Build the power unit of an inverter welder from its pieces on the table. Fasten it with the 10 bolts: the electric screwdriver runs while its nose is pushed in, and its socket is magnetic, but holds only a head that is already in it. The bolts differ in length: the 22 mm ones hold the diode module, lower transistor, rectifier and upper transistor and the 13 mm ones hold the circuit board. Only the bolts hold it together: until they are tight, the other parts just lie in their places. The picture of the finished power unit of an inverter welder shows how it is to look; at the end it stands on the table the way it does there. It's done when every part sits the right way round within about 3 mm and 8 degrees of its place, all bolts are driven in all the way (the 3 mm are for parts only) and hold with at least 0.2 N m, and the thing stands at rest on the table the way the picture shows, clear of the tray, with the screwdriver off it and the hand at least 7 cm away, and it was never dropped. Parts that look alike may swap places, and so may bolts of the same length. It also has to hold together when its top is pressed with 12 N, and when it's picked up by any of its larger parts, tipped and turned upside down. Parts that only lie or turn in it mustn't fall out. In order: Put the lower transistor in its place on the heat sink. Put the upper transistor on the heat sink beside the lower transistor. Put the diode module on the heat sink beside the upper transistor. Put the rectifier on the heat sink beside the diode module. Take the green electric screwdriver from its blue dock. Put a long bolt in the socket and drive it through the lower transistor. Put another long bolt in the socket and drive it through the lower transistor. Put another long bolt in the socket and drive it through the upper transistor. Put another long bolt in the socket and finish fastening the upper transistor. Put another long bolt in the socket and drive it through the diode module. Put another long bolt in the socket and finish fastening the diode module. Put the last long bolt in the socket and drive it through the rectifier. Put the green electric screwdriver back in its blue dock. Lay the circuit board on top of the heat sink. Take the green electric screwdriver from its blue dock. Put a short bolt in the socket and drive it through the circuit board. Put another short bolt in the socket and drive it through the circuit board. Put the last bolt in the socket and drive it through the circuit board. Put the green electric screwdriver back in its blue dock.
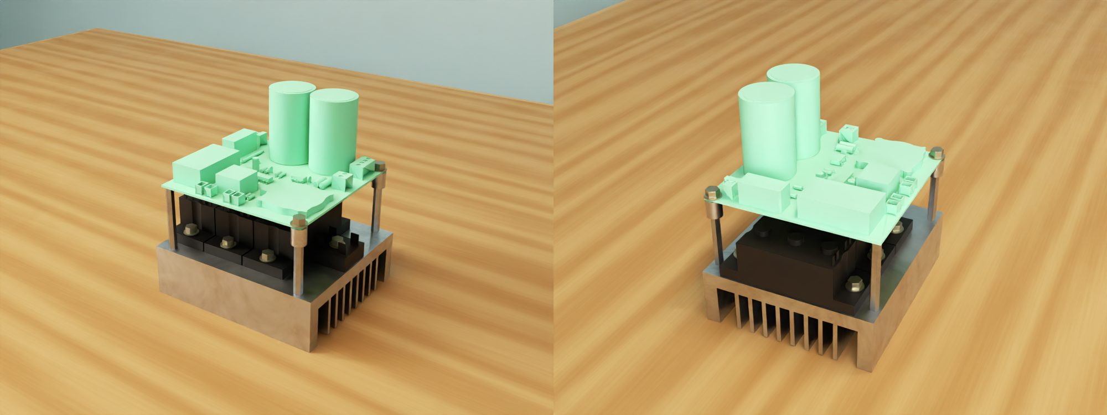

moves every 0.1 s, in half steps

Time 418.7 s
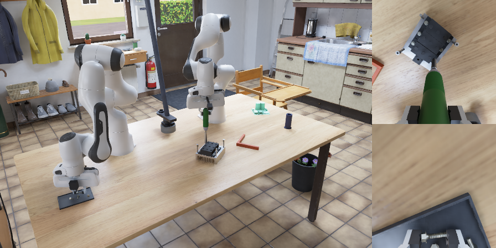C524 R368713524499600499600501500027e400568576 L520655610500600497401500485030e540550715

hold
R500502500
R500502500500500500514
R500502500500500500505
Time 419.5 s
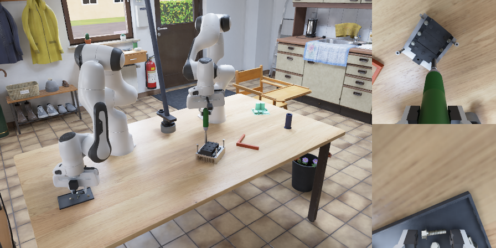C524 R368712524499600499600501500036e401567576 L520655610500600497401500485030e540550715

R500468500500500500495
R501468502
R501476502
R501488502501500502495
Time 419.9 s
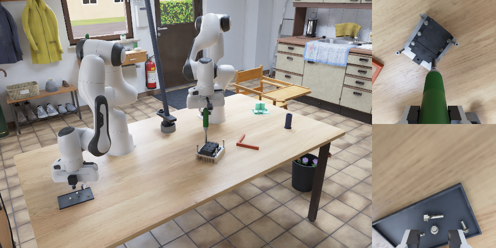C524 R368705524500600499600500500031e401563582 L520655610500600497401500485030e540550715

R500496500
R500500500500500500495
hold
R500500500500500500495
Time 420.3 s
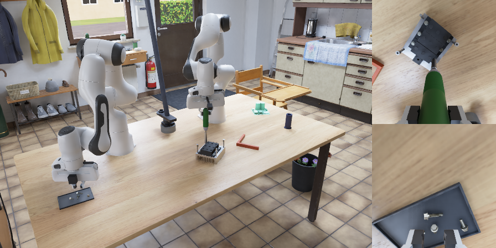C524 R368705525499600499600501499022e401563582 L520655610500600497401500485030e540550715

hold
R500500500500500500495
hold
R500500500500500500497
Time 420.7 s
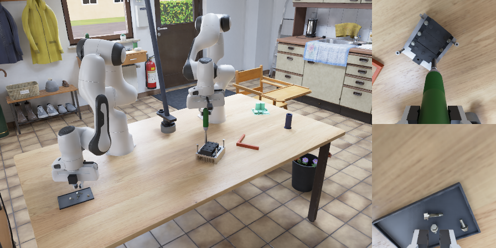C524 R368705525499600499600501500012e401563582 L520655610500600497401500485030e540550715

hold
hold
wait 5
R500498500500498500500
R500496500500492500500 L497502500
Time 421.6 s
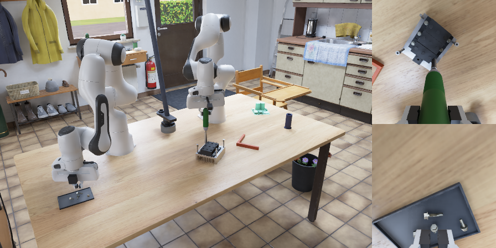C524 R368705525499600499600501501008e401563583 L520655610500600497401500485030e540550715

R499494498500484500500 L497504500
R500492500500470500500 L500504500
R502490499500454500500 L502502499
R502490499500440500500 L502504499
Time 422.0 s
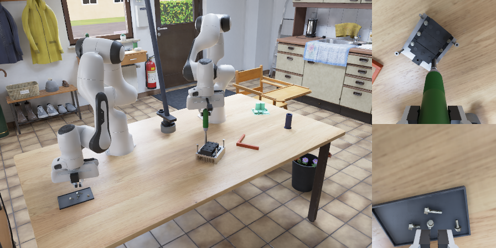C524 R368703524499600499596501528008e400561584 L520656610500600497401500485030e540550715

R502490499500428500500 L500508500
R500492500500422500500 L501510502
R501496502500422500500 L501508502
R501498502502422499500 L500508500
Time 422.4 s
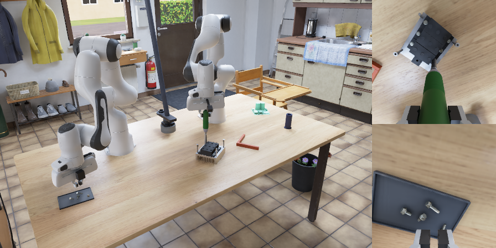C524 R369702524499600499563501577008e396560587 L520658610500600497401499485030e540550714

R503498500502422499500 L500510500
R502500499499428498500 L501508502
R503502500499434498500 L501508502
R501504502500446500500 L501510502
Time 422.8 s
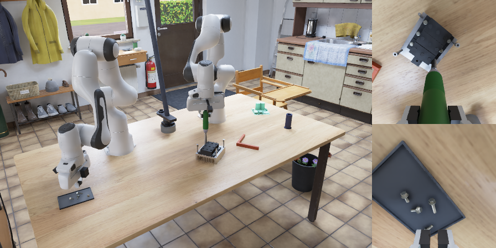C524 R369702525500600499514501599008e393559587 L520659610500600497401499485030e540550713

R500506500500460500500
R500514500500478500500
R500518500 L500508500
R501512502
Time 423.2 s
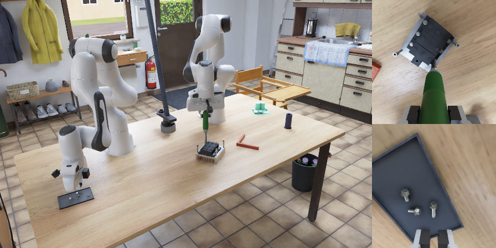C524 R370705525499600499500501600008e392561585 L520659609500600498401500485030e540550713

hold
hold
L501510502
hold
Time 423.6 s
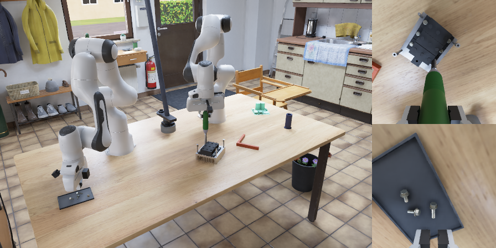C524 R369705525499600499500501600008e392561585 L520659610500600498401500485030e540550713

hold
hold
hold
L500510500
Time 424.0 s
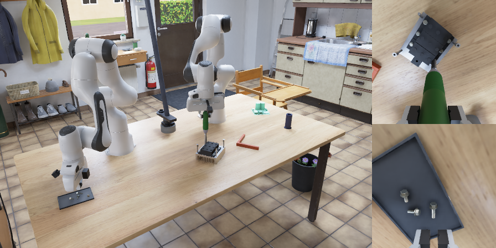C524 R369705525499600499500501600008e392561585 L520659610500600498401499485030e540550713

hold
hold
L501510502
hold
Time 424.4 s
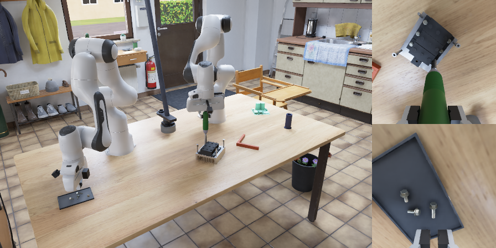C524 R369705525499600499500501600008e392561585 L520659609500600498401500485030e540551712

hold
L500510503
hold
hold
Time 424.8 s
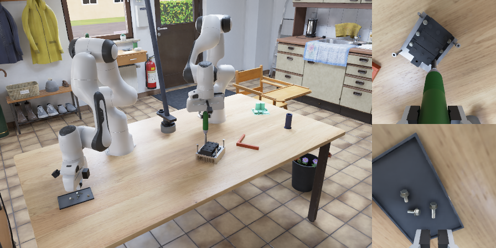C524 R369705525499600499500501600008e392561585 L520660610500600497401500485030e540550712

hold
hold
L500510500
hold
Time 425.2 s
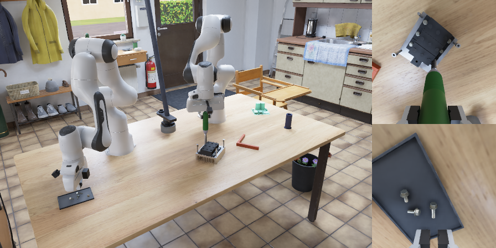C524 R369705525499600499500501600008e392561585 L520660610500600498401500485030e540551712

hold
hold
hold
hold
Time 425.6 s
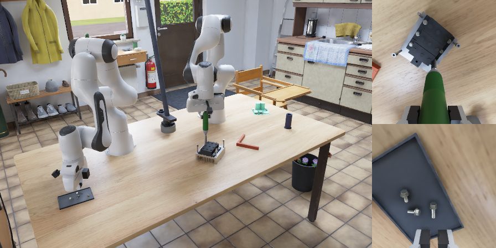C524 R369705525499600499500501600008e392561585 L520660610500600498401500485030e540551712

hold
hold
L501508502
hold
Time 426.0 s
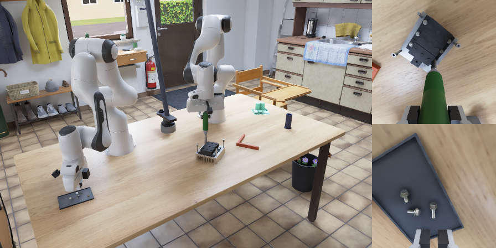C524 R369705525499600499500501600008e392561585 L520660610500600498401500485030e540551712

hold
hold
L500508500
hold
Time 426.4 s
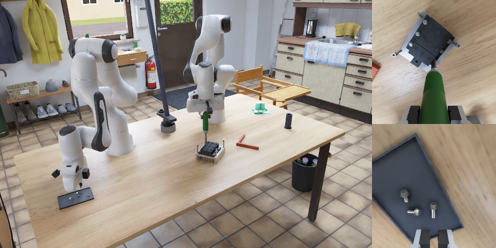C524 R369705525499600499500501600008e392561585 L520660610500600498401500485030e540551712

hold
hold
hold
hold
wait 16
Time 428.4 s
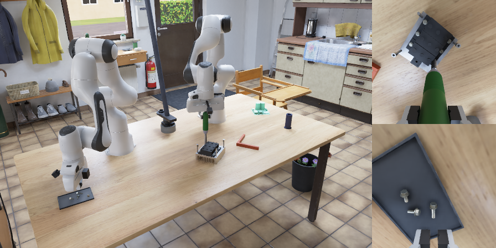C524 R369705525499600499500501600008e392561585 L520660610500600498401500485030e540551712

hold
hold
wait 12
R500504500
R500514500
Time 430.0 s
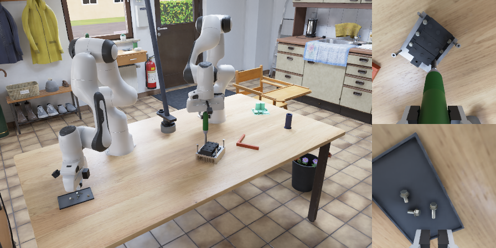C524 R369705525499600499500501600008e392561585 L520660610500600498401500485030e540551712

R498524501e503514478
R498526501
R500524500
R499518498
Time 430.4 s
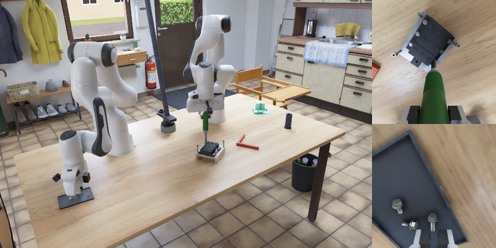C524 R369711525499600499500501600008e392564580 L520660610500600498401500485030e540551712

R502512499
R500508497
R500510500
R500508500
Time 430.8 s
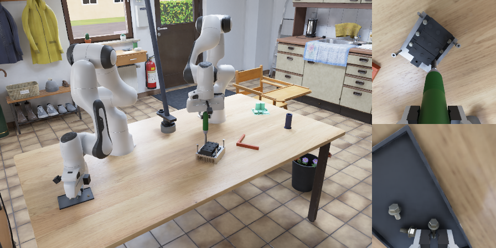C524 R369713525499600499501501600008e391566578 L520660610500600498401500485030e540551712

R500504500
R499502498
R500504500
hold
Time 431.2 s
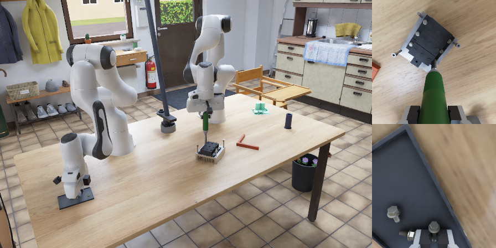C524 R369713524499600499500501600008e391567577 L520660610500600498401500485030e540551712

hold
R500500500500500500497
hold
hold
hold
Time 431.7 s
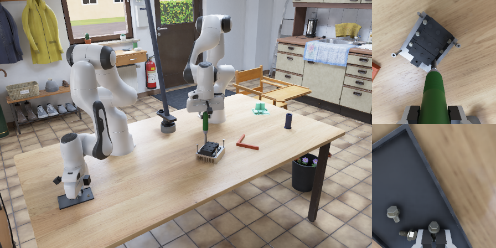C524 R369713524499600499500501600004e391567577 L520660610500600498401500485030e540551712

R500500500500500500497
hold
hold
R500500500500500500505
hold
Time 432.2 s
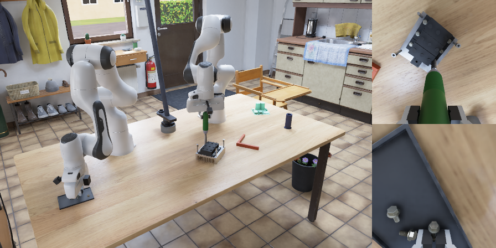C524 R369713524499600499501501600004e391567577 L520660610500600498401500485030e540551712

hold
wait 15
R500498500
R500488500 L501502502
R500474500 L501494502
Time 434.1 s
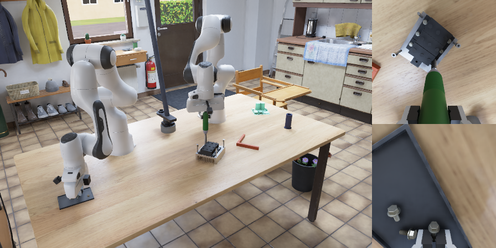C524 R369713525499600499500501600004e391566578 L520660610500600498401500485030e540551712

R502458499500506497500 L501484502
R506446498502516493500 L503472500
R525430494507536490500 L502450499
R550424490511556484500 L500440497
